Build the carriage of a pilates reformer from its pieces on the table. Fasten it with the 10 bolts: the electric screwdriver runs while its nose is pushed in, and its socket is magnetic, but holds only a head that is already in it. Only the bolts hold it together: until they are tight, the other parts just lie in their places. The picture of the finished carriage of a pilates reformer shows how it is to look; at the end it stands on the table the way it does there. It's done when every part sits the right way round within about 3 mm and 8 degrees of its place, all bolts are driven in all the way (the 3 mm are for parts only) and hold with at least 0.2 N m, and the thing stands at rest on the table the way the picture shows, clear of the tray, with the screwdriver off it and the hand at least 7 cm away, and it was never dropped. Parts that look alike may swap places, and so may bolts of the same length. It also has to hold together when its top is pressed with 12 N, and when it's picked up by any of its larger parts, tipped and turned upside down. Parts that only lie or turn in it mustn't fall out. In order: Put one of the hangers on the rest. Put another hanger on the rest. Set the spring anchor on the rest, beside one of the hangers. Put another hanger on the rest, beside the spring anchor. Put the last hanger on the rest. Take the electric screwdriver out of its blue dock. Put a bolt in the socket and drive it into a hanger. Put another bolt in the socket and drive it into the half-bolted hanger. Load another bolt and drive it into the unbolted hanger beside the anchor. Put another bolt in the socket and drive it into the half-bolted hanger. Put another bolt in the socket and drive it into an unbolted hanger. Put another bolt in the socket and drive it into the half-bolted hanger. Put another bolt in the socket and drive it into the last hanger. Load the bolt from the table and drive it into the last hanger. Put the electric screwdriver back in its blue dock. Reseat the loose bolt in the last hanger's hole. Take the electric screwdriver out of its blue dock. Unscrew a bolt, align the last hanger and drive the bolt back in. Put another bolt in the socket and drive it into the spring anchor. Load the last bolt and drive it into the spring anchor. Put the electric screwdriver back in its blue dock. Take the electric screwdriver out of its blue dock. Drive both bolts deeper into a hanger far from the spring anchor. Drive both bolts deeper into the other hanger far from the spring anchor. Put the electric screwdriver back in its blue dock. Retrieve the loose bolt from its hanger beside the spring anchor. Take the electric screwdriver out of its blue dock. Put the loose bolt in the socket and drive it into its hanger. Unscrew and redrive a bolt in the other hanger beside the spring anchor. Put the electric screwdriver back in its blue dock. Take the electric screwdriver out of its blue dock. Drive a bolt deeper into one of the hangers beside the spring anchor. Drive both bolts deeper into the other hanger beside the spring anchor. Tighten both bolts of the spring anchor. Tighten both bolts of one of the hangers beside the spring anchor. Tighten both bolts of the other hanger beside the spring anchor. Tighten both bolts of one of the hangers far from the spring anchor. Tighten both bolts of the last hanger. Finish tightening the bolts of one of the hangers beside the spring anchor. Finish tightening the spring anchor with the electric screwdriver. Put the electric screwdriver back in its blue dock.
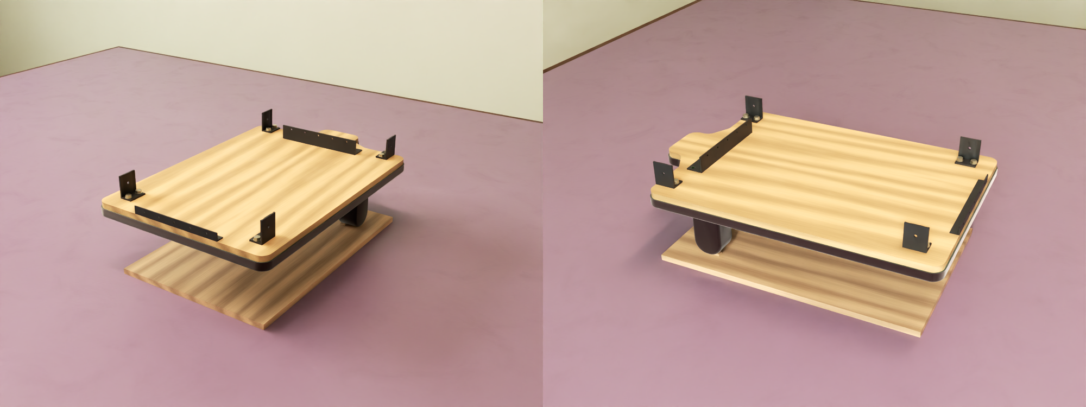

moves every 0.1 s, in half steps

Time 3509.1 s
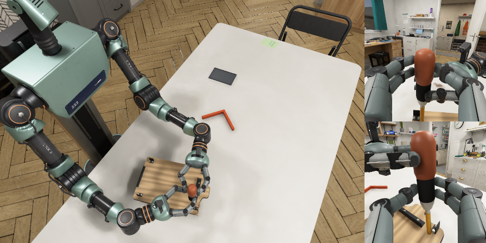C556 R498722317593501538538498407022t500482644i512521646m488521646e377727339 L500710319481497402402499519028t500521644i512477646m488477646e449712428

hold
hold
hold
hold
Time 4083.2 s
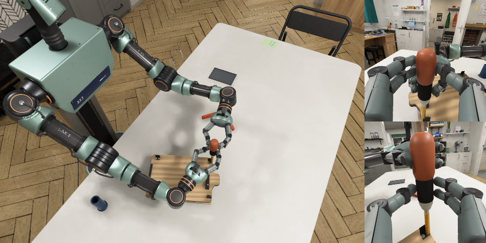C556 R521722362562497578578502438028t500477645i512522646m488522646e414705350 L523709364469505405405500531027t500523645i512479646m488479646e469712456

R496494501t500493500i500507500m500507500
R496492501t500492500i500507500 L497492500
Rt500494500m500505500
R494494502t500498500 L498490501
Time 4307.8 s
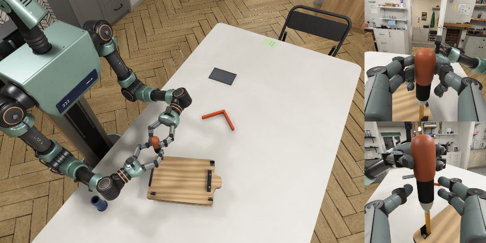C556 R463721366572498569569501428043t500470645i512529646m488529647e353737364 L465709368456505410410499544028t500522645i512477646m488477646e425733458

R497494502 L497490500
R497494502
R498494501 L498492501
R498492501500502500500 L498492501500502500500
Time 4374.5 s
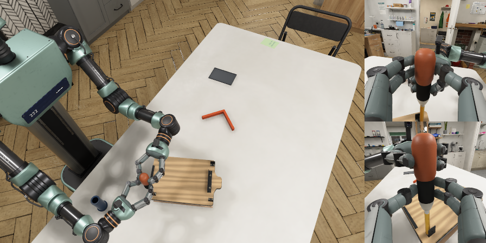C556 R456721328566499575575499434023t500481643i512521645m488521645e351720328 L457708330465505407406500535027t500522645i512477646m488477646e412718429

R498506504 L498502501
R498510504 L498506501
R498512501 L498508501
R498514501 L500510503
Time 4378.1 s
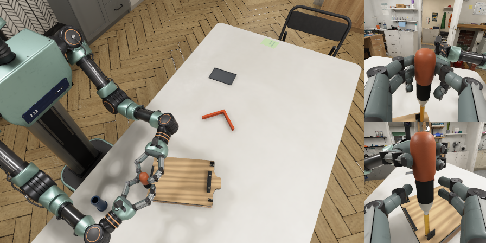C556 R456719328565499576576500435043t500470645i512530647m488530647e352719328 L457707330467504406406500533027t500522645i512477646m488477646e412718429

hold
L497496502
hold
hold
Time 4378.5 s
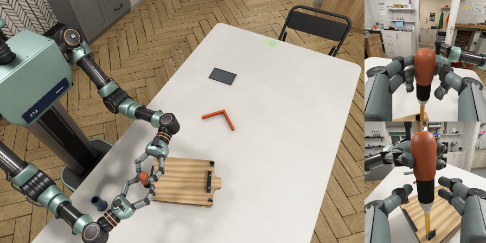C556 R456719328566499575575500434043t500470645i512530647m488530647e351720329 L457706330465505407406500535027t500522645i512477646m488477646e413717428

hold
hold
hold
hold
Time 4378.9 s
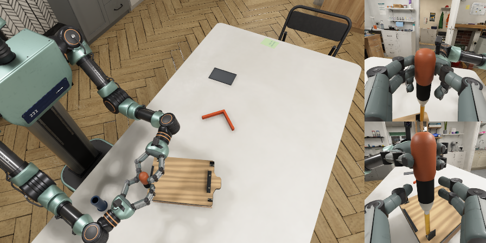C556 R456719328566499575575500434043t500470645i512530647m488530647e351720329 L457706330465505407406500535027t500522645i512477646m488477646e413717429

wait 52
R498498501
R503498500497500500500 L504498502
R507498500t500504500i500496500m500496500 L508498501
R512498499t500505500i500495500m500495500 L513498500
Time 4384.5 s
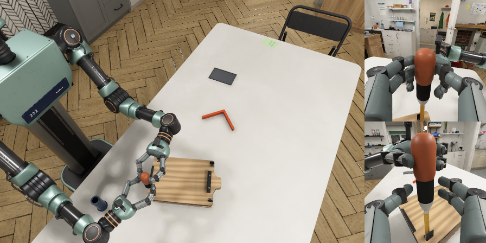C556 R457719328566500575575499434040t500471645i512528647m488528647e352719328 L459707330465505407406500535027t500522645i512477646m488477646e414717428

R512500499t500505500i500495500m500495500 L510498500
Rt500505500i500495500m500495500 L506496501
Rt500505500i500495500m500495500
Rt500505500i500495500m500495500
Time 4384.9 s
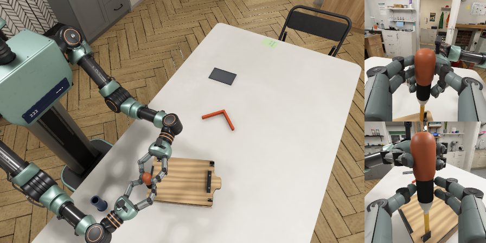C556 R459719328566500575575499434028t500477645i512522647m488522647e353718328 L460707330465505407406500535027t500522645i512477646m488477646e415716428

Rt500505500i500495500m500495500
Rt500499500i500499500m500498500 L498498501
Rt500513495i500491497m500491497
Rt500525488i500481492m500481492
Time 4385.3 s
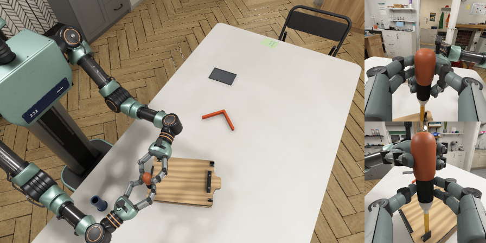C556 R459719327566500575575499434025t500479645i512521647m488520646e353718328 L460707330465505407406500535027t500522645i512477646m488477646e415715428

Rt500534481i500473488m500474488
Rt500532483
hold
hold
hold
hold
hold
hold
hold
hold
R498496501
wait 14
Rm500474489
hold
hold
hold
hold
hold
hold
hold
hold
hold
hold
hold
Rt500531484
hold
hold
hold
hold
hold
hold
hold
hold
hold
hold
hold
hold
R500498503
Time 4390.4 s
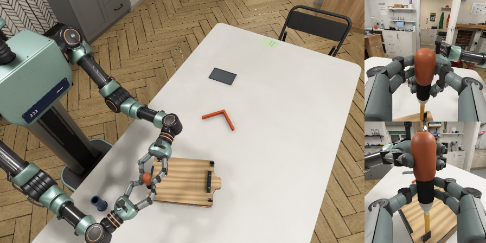C556 R459719328566500575575499434023t500480644i512520646m488520646e353718328 L460707329465504406406500535028t500522645i512477646m488477646e415715428

R501500504 L501498504
R501500504
L498498504
R498500501 L497498502
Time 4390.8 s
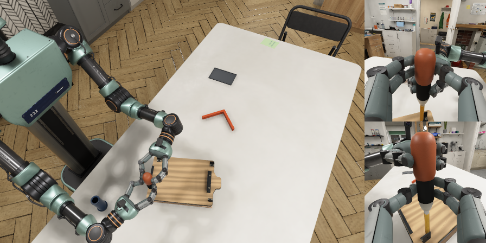C556 R459719328566500575575499434023t500480644i512520646m488520646e354718328 L461707330465504406406500535028t500522645i512477646m488477646e415715428

R498502501 L497500502
R498502501 L497502502
R497502502 L497502502
R497502502 L498502501
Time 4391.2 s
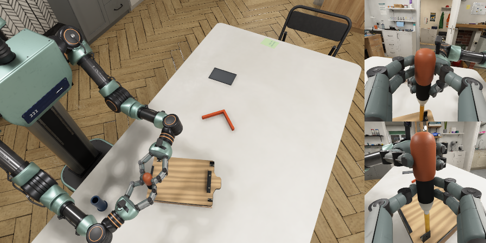C556 R459720328566500575575499434023t500480644i512520646m488520646e354718328 L460708330465504406406500535028t500522645i512477646m488477646e415716429

R498502501 L500502503
R498502501 L500500503
R497502502 L500502503
R497506502 L498504501
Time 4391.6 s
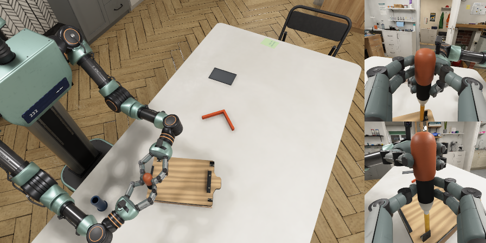C556 R459721328566499575575499434023t500480644i512520646m488520646e354717328 L461709330465504407406500535028t500522645i512477646m488477646e415715429

R498508501 L498508501
R498512501 L498510501
R498512501 L498512501
hold
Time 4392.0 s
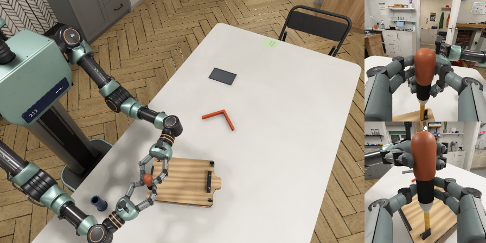C556 R459723328566499575575499434023t500480644i512520646m488520646e354717328 L460710330465504406406500535028t500522645i512477646m488477646e415716429

Ri500473488m500474488 L498502504
R500498503t500530485 L498498504
R498494501 L498494501
R498494501m500473488 L498492501t500466482
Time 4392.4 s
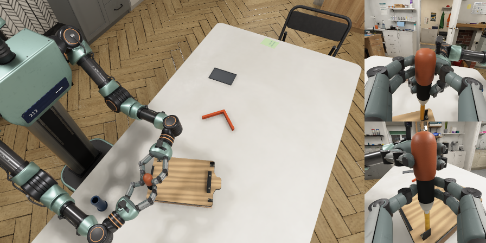C556 R459722328566499575575499434022t500481644i512520646m488520646e354717328 L461710330465504406406500535028t500522645i512478646m488478646e415716429

R498496501 L498494501
hold
Rm500474488
hold
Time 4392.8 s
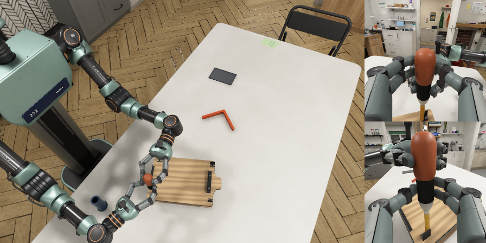C556 R459722328566500575575499434023t500480644i512520646m488520646e354718328 L461709330465505407406500535027t500522645i512477646m488477646e415715429

hold
hold
hold
hold
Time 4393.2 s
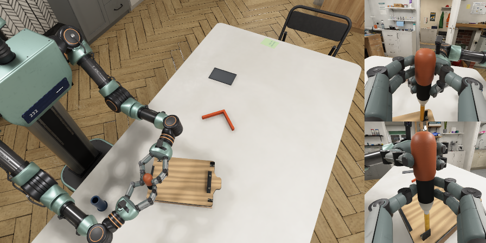C556 R459722328566500575575499434023t500480644i512520646m488520646e354718328 L461709330465505407406500535027t500522645i512477646m488477646e415715429

hold
Rt500526488i500477490m500477491
R498498501500494500500t500511496i500490497m500490497 L497496502500496500500
R498498501500488500500t500499500i500501500m500501500 L497496502500490500500
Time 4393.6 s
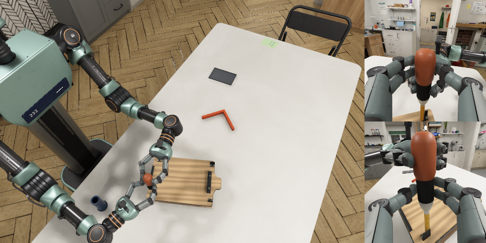C556 R459722328565499576576499435023t500480645i512520646m488520646e355717328 L460709330466505406406500534027t500522645i512477646m488477646e415716429

R498496501500488500500t500498500i500502500m500502500 L497496502500490500500
Rt500498500i500503500m500503500 L497494502
Rt500497500i500503500m500503500 Lm500527489
R498494501t500492500i500508500m500508500 Lt500467483
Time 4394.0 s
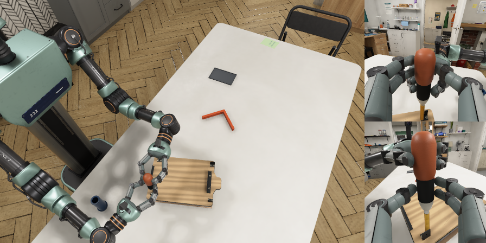C556 R459722328561499579579499439030t500477645i512523646m488523646e357714326 L460709330470505405405500530027t500521645i512477646m488477646e412718429

Ri500507500m500507500 L497492502i500527489
R498494501i500505500m500505500 L498492501
R498494504 L498492501
R498492504 L498490501
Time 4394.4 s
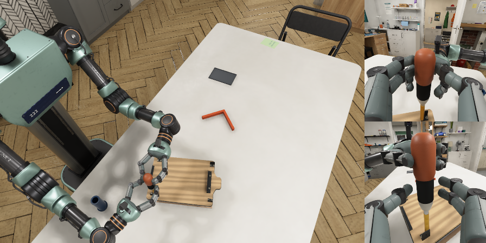C556 R459721328561499579579499439043t500470645i512530647m488530646e357714326 L461709330470505405405500530027t500521645i512477646m488477646e412718429

L497488502
R497492502 L497488502
R497492502500504500500t500499501 L498494501500502500500
R497492502500506500500 L501492502500504500500
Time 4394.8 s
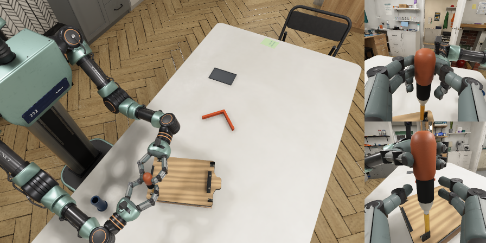C556 R459720328562499578578499438044t500469645i512530647m488530646e357714326 L460708330469505405405500531027t500521645i512477646m488477646e413718429

R498492504500508500500 L500490503500508500500
R498490504500508500500 L498490504500508500500
R497492502500506500500 L500492503499506498500
hold
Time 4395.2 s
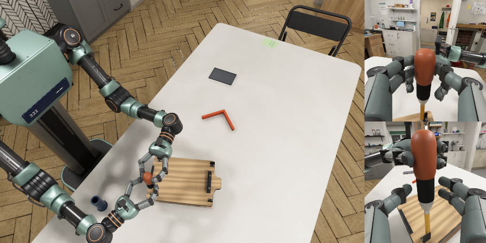C556 R459719328566500575575500434044t500469646i512530647m488530646e354717328 L461706330465505407406500535027t500521645i512477646m488477646e415715428

hold
hold
hold
L497496502
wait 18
R494496502 L497498502
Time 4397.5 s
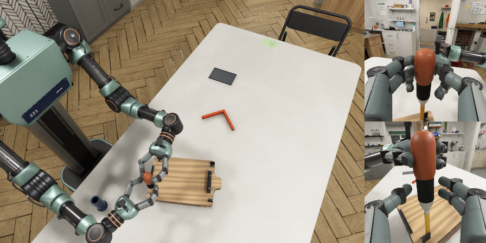C556 R459719328566500575575499434044t500469646i512530647m488530646e354717328 L461706330465505407407500536027t500521645i512477646m488477646e416715428

R488496501 L491498504
R482498503t500506500i500495500m500495500 L485498506
R481500504 L482498506
R484498505t500506500i500495500 L484500505
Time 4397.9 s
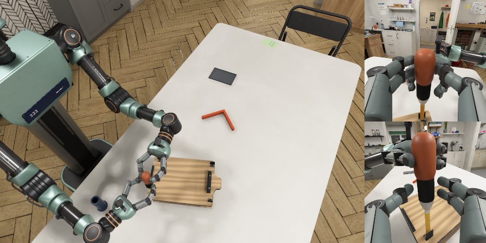C556 R457719328566500575575500434037t500473646i512527647m488527646e352719328 L459707330465505407406500535027t500521645i512477646m488477646e414717429

R490498503t500506500i500495500m500496500 L490498503
Rt500506500i500495500m500496500
Rt500506500i500495500m500496500
Rt500506500i500495500m500496500
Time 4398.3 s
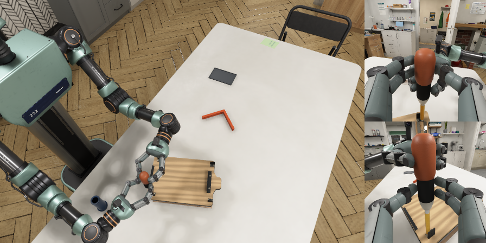C556 R456719328566500575575500434027t500479646i512522647m488523646e351720328 L458707331465505407407500535027t500521645i512477646m488477646e413717429

Rt500502499i500499500m500500501 L497496502
Rt500515494i500489496m500490497
Rt500527486i500479491m500480492
Rt500534481i500473488m500473488
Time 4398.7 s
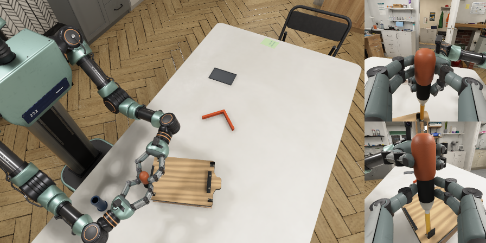C556 R456719328566500575575500434023t500481645i512521646m488521646e351720328 L457707330465505407407500535027t500521645i512477646m488477646e413717429

Rm500475489
Rm500475489
hold
hold
hold
hold
hold
hold
hold
hold
hold
hold
hold
Rm500474489
hold
hold
hold
hold
hold
hold
hold
hold
hold
hold
hold
hold
hold
hold
Rt500532483
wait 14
Li500528488
hold
hold
hold
hold
R497498502
R495498504 L495496504
R494498505 L494498505
R494500505
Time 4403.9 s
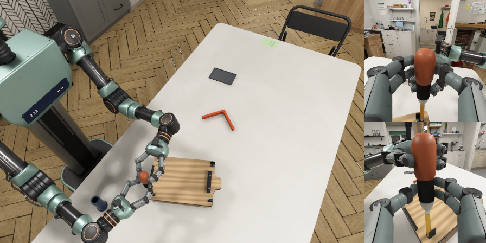C556 R455719328566500575575499434023t500481645i512521646m488521646e350721329 L457707331465505407406500535027t500521645i512477646m488477646e412718429

L497498502
R497500502 L498500501
R498502501 L498500501
L497500502
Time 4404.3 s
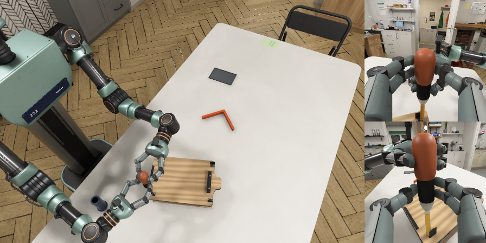C556 R455720329566500575575500434023t500481645i512521646m488521646e350721329 L457708331465505407407500535027t500522645i512477646m488477646e412718429

R498500501 L497500502
R498502501 L497502502
R498502501 L497502502
R498502501 L497502502
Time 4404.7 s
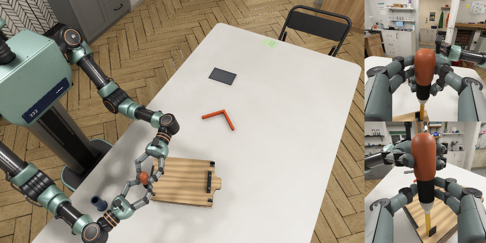C556 R455721328566500575575499434023t500481645i512521646m488521646e350721329 L457708331465505407406500535027t500521645i512477646m488477646e412718429

R498502501 L498502504
R500506503498500501500 L498506501
R500510503 L500510500
R498512501 L500510500
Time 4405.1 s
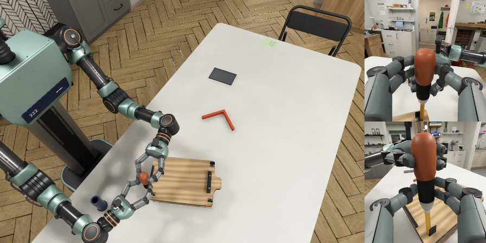C556 R455721329566500575575499434023t500481645i512521646m488521646e350720329 L457709331465504407407501535027t500521645i512477646m488477646e412718429

R500512503 L498510501501500502500
hold
R498506501
R500500500t500531484i500473489m500473488 L500500500t500467483i500527489
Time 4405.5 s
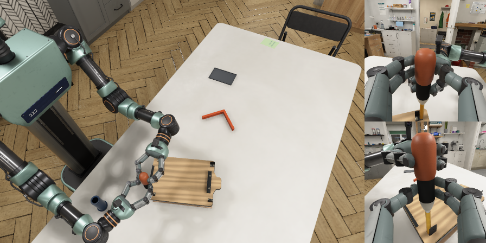C556 R455722329566500575575499434022t500482644i512521646m488522646e350720329 L457710331465505406406500535027t500522645i512478646m488477646e412718429

R498494501i500472488 L497494502i500526489m500526490
R497494502 L496492505
R497496502i500473488
hold
